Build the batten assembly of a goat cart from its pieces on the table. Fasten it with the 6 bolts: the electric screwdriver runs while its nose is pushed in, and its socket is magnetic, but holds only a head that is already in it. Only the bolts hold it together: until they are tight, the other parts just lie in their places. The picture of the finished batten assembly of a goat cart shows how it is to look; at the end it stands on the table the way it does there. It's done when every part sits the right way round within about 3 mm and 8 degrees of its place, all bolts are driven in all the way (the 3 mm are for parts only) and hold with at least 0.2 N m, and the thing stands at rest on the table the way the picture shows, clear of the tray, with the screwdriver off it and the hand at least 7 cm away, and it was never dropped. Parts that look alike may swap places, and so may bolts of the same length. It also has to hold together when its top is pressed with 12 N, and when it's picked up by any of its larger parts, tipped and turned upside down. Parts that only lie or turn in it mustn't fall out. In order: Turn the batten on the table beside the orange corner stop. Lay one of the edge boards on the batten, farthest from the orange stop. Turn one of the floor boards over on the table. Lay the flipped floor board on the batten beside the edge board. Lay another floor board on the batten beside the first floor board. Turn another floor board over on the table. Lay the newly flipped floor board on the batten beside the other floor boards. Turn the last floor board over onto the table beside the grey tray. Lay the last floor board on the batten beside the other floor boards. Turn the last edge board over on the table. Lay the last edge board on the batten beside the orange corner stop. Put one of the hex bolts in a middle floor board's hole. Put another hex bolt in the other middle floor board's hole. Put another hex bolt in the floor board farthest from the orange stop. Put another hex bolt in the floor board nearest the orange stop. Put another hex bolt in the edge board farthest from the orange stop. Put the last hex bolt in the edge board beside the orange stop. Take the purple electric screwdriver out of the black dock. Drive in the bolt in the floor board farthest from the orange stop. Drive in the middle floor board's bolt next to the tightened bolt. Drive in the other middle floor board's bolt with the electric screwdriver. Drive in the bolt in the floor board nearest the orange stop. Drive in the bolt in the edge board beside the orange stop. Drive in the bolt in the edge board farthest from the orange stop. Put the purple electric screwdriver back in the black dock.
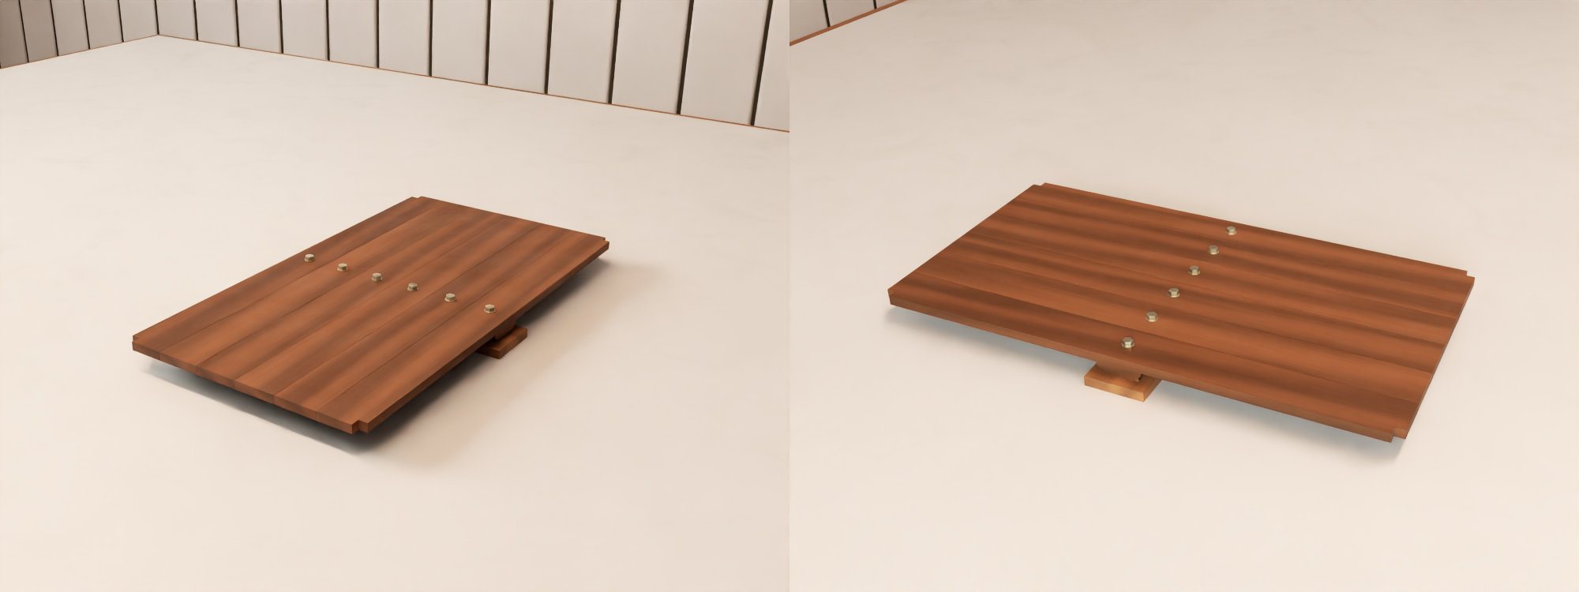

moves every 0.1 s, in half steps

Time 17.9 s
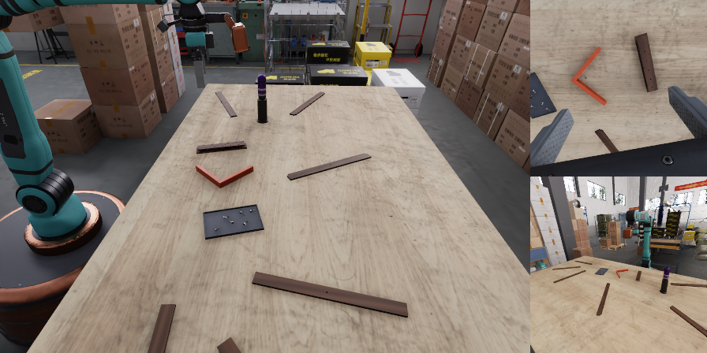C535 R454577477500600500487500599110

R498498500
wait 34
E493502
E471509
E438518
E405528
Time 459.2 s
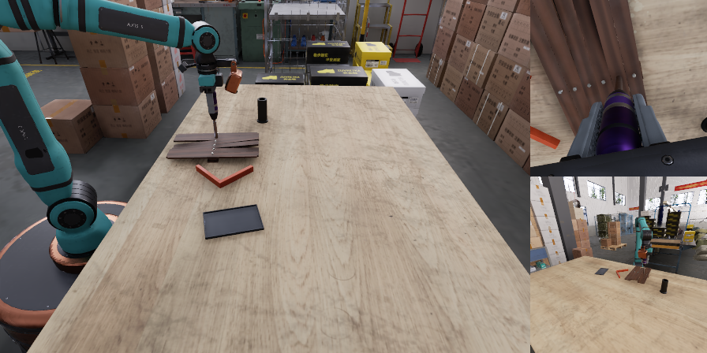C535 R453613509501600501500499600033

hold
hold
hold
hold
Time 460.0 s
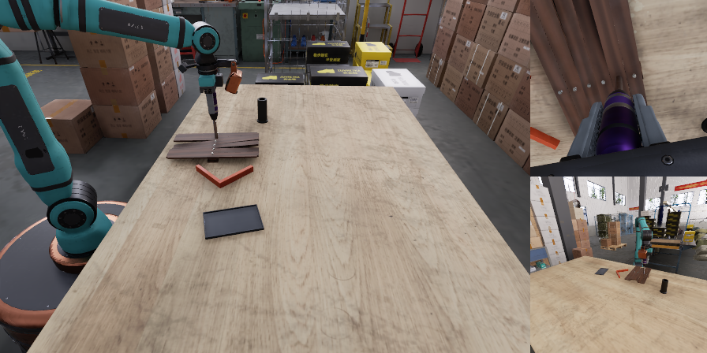C535 R453614509501600501500499600033

hold
hold
hold
hold
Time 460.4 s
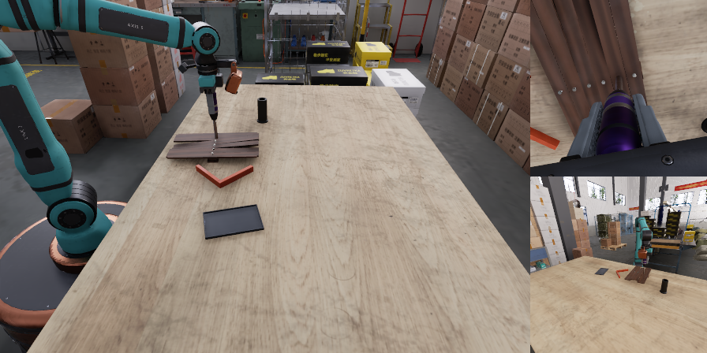C535 R453614509501600501500499600033

hold
hold
hold
hold
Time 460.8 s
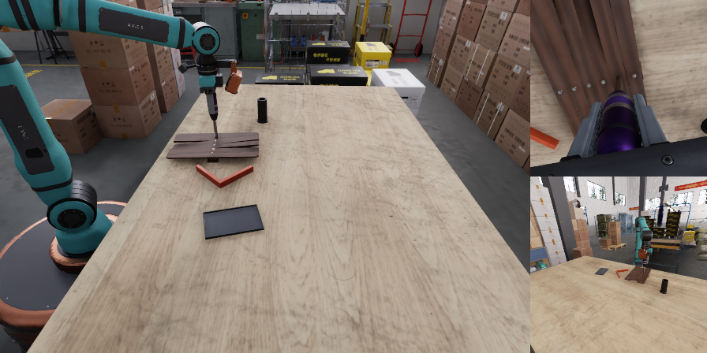C535 R453614509501600501499499600033

hold
R498514500
R498516500
hold
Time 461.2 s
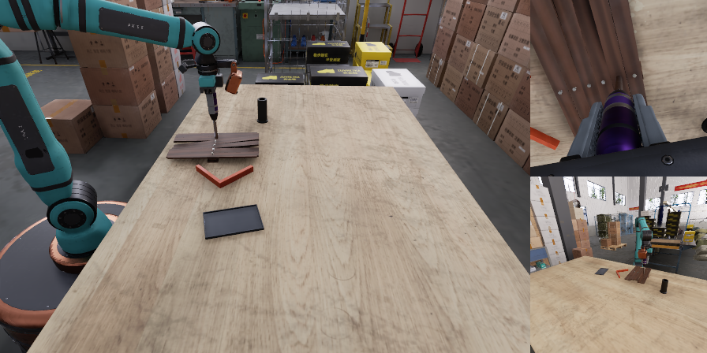C535 R453614509501600501500499600033

hold
hold
hold
hold
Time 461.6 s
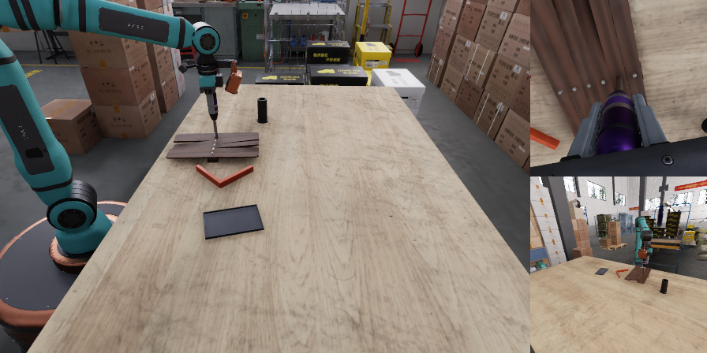C535 R453614509501600501500499600033

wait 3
R498512500
R498502500
R498496500
hold
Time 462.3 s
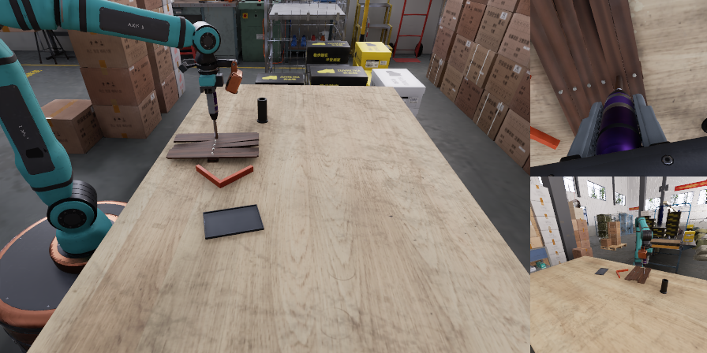C535 R453613509500600500500500600033

hold
hold
hold
hold
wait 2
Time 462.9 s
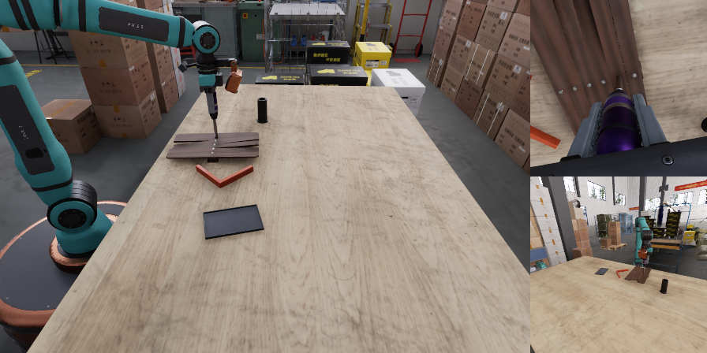C535 R453613509500600500500500600033

hold
hold
hold
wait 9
R498502496502500500500
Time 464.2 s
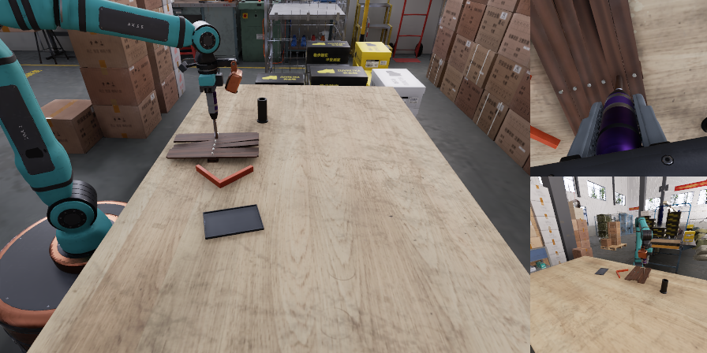C535 R453613509500600500500500600033

R498500492506500500500
R498500486512500500500
R498498478518500500500
R500500474524500500500
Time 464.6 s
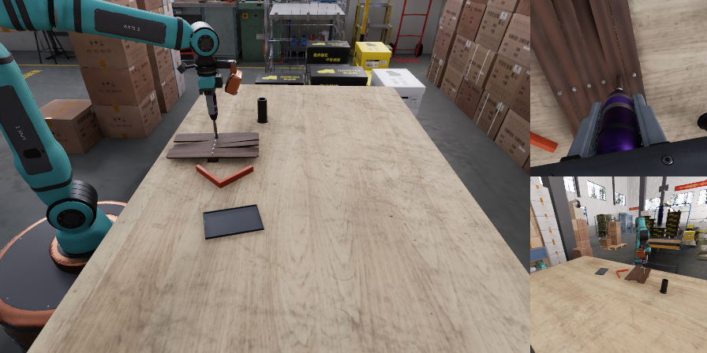C535 R453613506500600509500491600033

R498502470528500500500
R498504468530500500500
R498506466532500498500
R498506468530500498500
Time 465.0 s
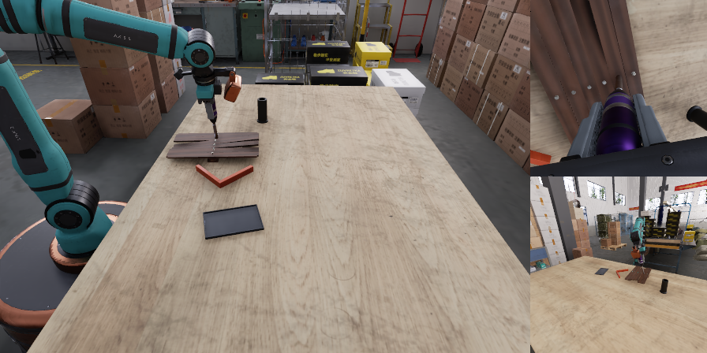C535 R453614501501596530500470596033

R498506470526500500500
R498506476520500500500
R498502480514500500500
R498498484510500500500
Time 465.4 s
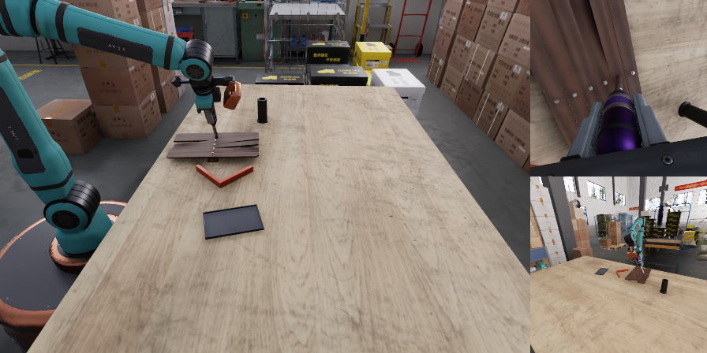C535 R453615498501591542500458591033

R496494488
R496488496500500500500
R496482502492500500500
R498474510480500500500
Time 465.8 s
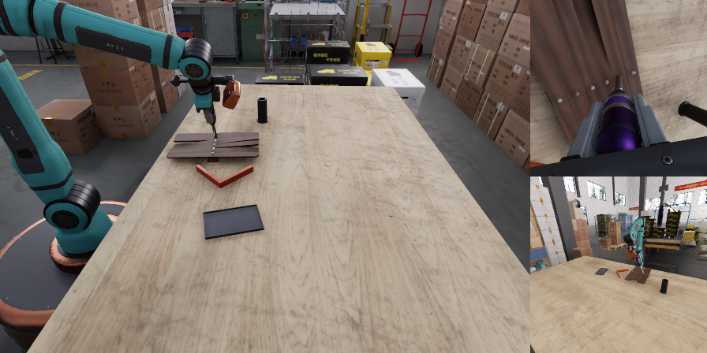C535 R453614497500591541500459591033

R500468516466500500500
R502466522454500498500
R506472524448500498500
R508480520450500500500
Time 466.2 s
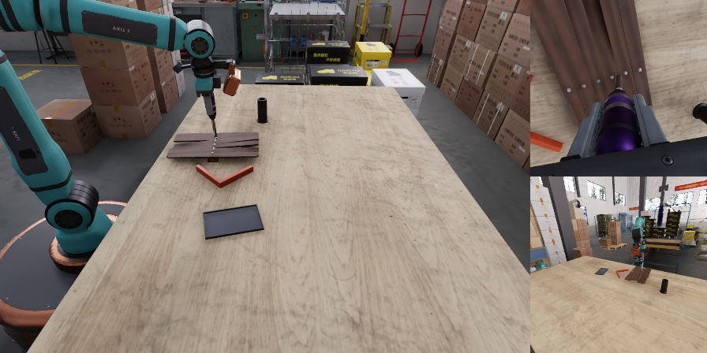C535 R453609500501599515500485599033

R508488516462500500500
R504492510476500500500
hold
hold
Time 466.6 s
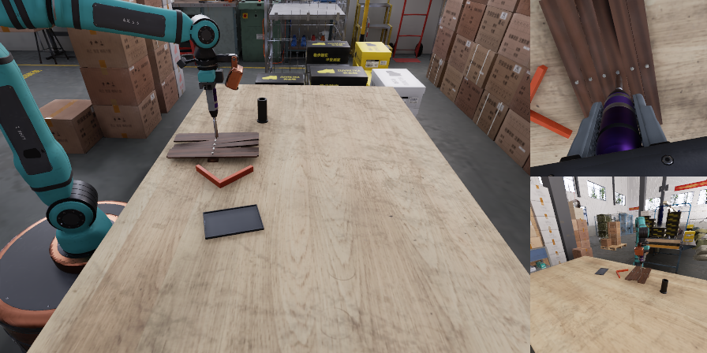C535 R455608502501600500500500600033

hold
R498496498
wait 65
R494500498
R490504498
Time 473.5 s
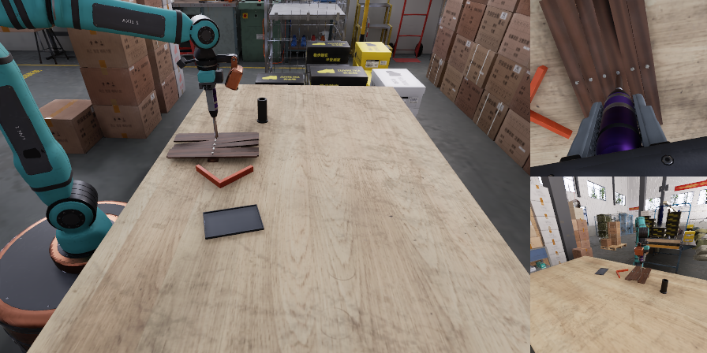C535 R454608502501600501500499600033

R488506498
R490506498
R494506498
R496506500
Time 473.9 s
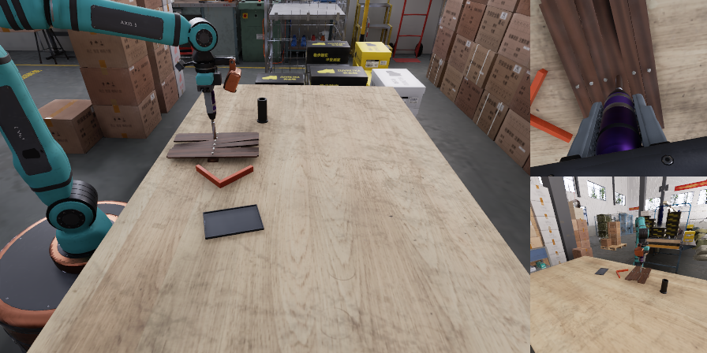C535 R453610502501600501500499600033

R498506500
R498506500
R498504500
R498496500
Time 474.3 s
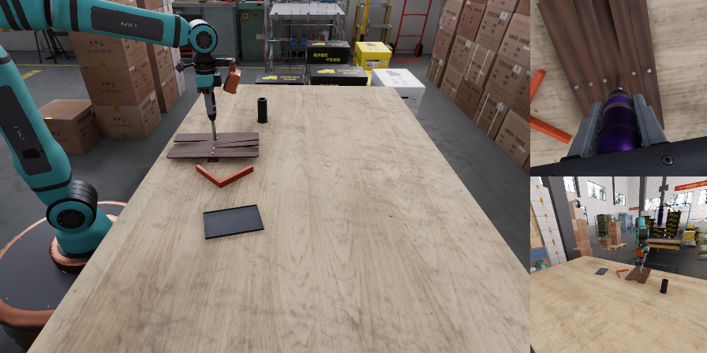C535 R453611502501600501500499600033

hold
hold
hold
hold
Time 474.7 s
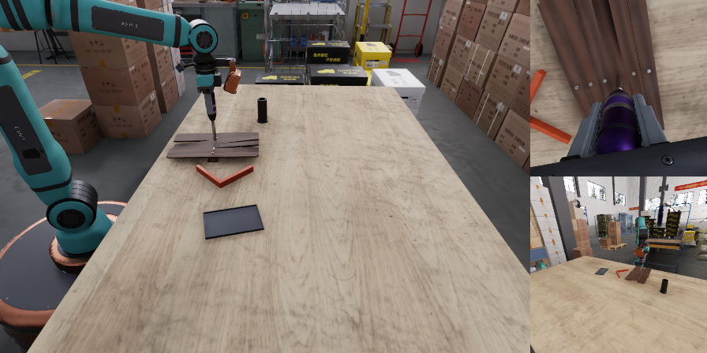C535 R453611502501600501500499600033

hold
hold
hold
hold
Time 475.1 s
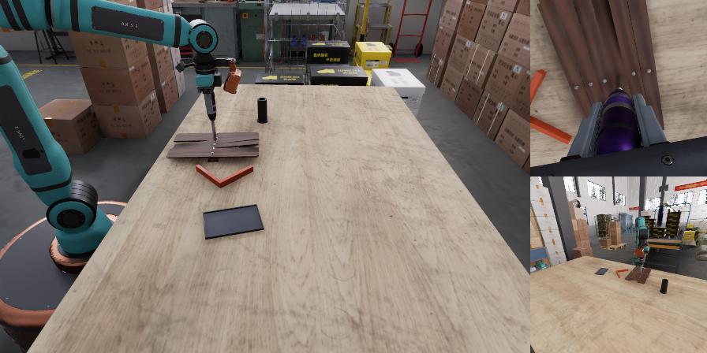C535 R453611502501600501500499600033

hold
R498500498
R498504498
R498508498
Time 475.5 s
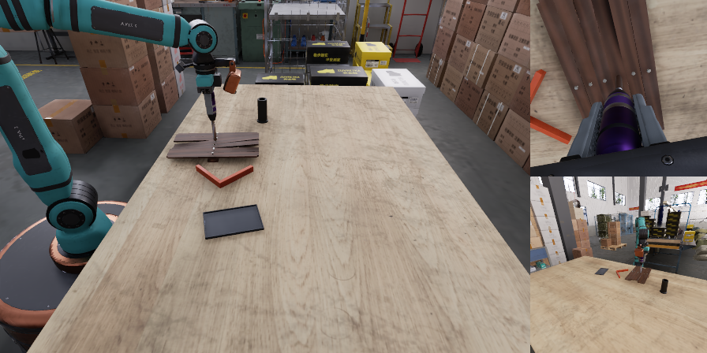C535 R453611502501600501500499600033

R498510500
R498506500
hold
hold
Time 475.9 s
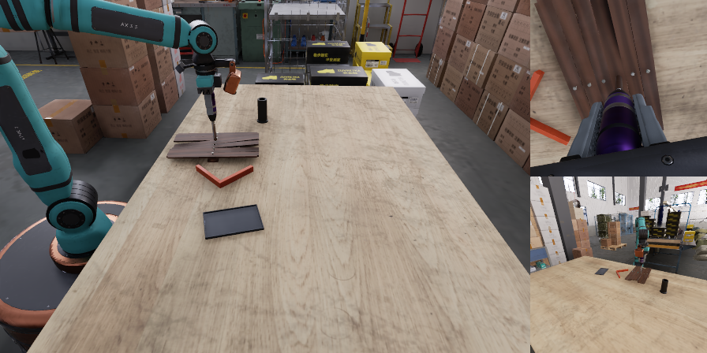C535 R453612502501600501500499600033

R498504496498500502500
R498506498
hold
hold
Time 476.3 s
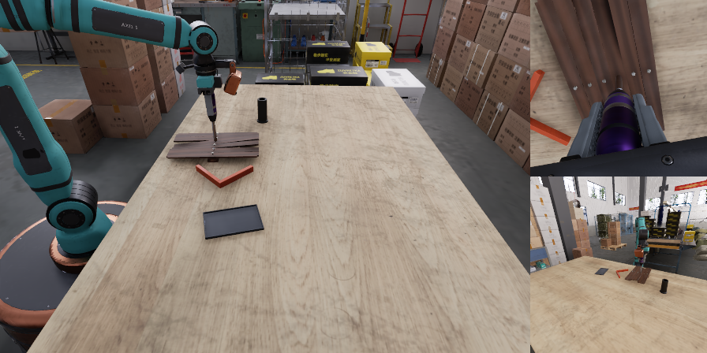C535 R453612502501600501500499600033

hold
hold
hold
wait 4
R496504500
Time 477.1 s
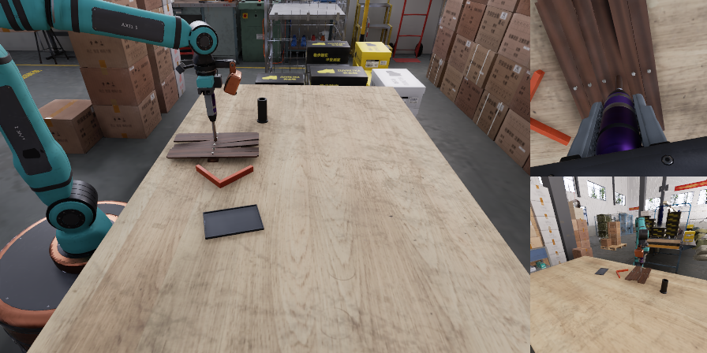C535 R453612502501600501500499600033

R496506500
hold
R496506498
R498506498
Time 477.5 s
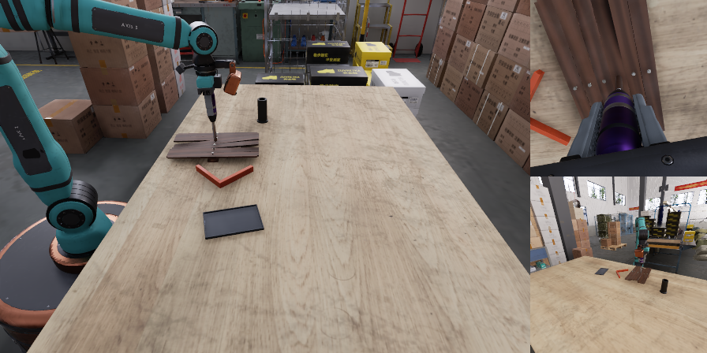C535 R453612502501600501500499600033

hold
hold
hold
hold
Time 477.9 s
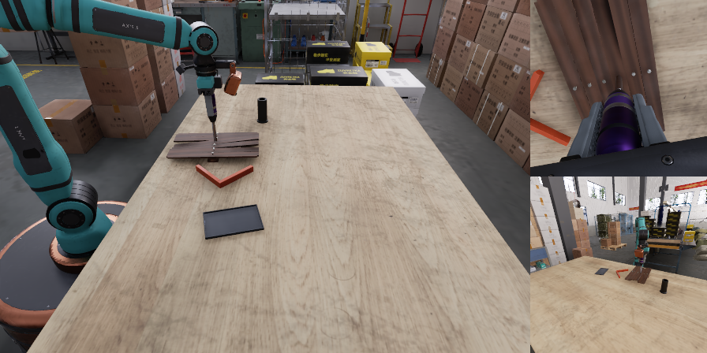C535 R453613502501600501500499600033

hold
R496504498
hold
R496506498
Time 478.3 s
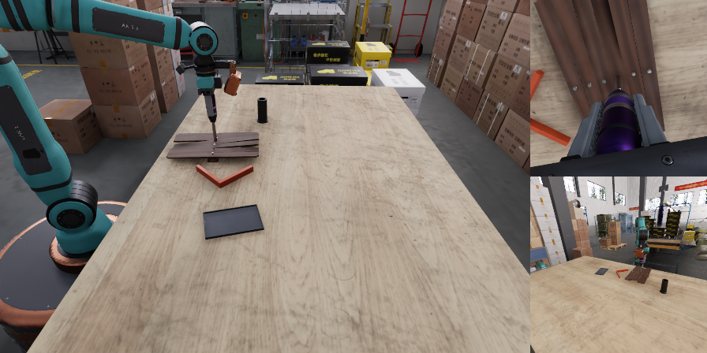C535 R453613502501600501500499600033

hold
R496508498
hold
hold
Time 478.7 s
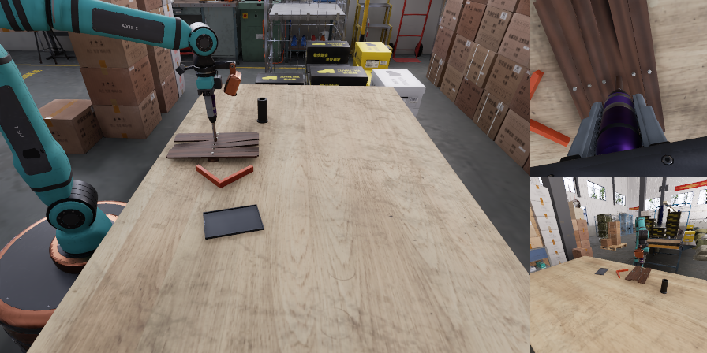C535 R453613502501600501500499600033

hold
hold
hold
hold
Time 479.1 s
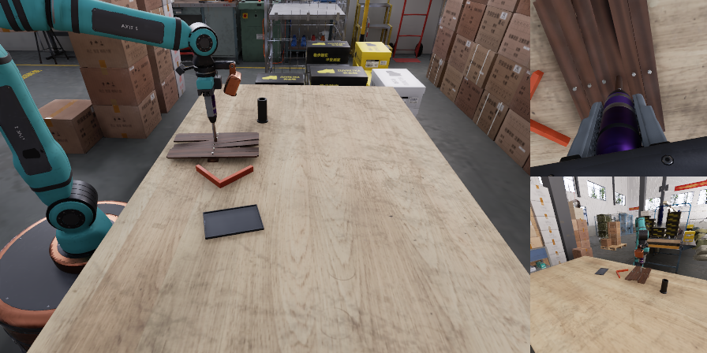C535 R453613502501600501500499600033

hold
R498506500
R498510500
R498514498
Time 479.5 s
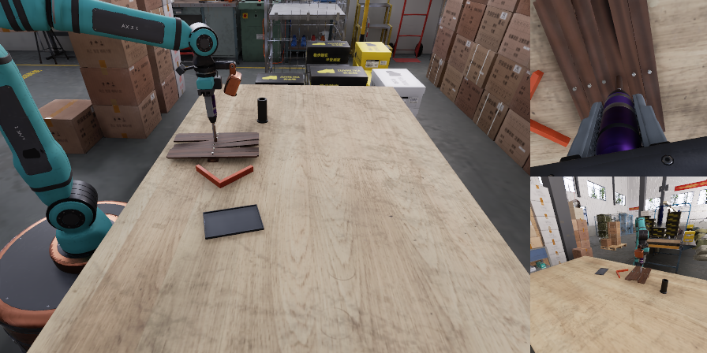C535 R453613502501600501500499600033

hold
R496514498
hold
hold
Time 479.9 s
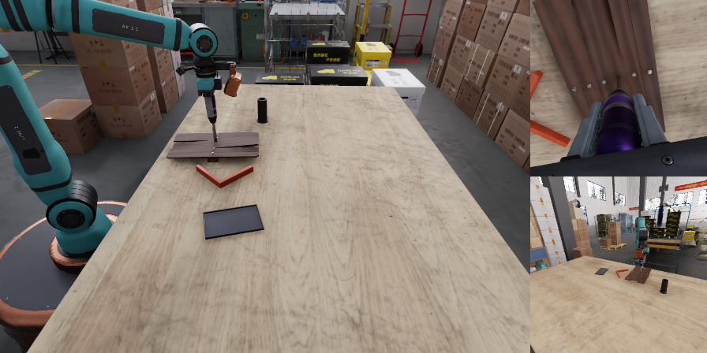C535 R453614502501600501500499600033

hold
R498516498
hold
hold
